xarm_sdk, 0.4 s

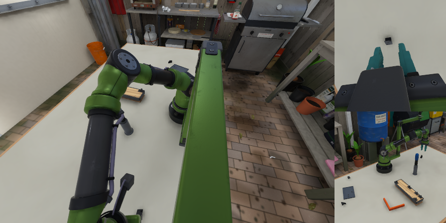R 86 506 106, -1 4 -100, 96 28 0, 34. Camera -3 427 540, 14 -60 -78, -97 -23 0
arm.set_servo_cartesian([86.3, 506.0, 105.5, 179.8, -2.4, 106.2])
arm.set_gripper_position(304)

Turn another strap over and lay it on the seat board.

arm.set_servo_cartesian([78.0, 512.6, 82.7, 179.9, -2.0, 104.8])
